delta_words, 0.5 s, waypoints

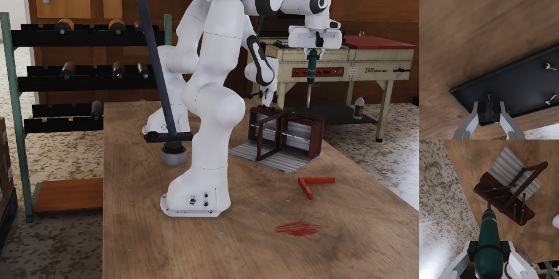R 410 272 1717, 0 100 -1, -100 0 4, 30. L 324 649 2265, 0 100 -1, 24 1 97, 9. Camera 674, 1 34 94, 100 -3 0

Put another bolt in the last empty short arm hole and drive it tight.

R up 1 close 30 L down 9 tipaway 0 open 1
